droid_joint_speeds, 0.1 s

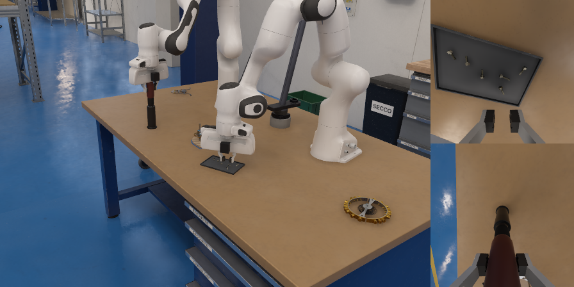R joints -25 3 32 138 -3 39 -93, 547 -296 190, 0 0 -100, -98 -22 0, 35. L joints 6 19 6 145 -8 16 60, 503 257 51, 0 0 -100, -66 75 0, 19. Camera 1313 1358 713, -52 -76 -40, -83 56 2

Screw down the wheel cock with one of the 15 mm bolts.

[0.00, 0.00, 0.00, 0.00, 0.00, 0.00, 0.00, 1.00, 0.00, 0.00, 0.00, 0.00, 0.00, 0.00, 0.00, 0.82]
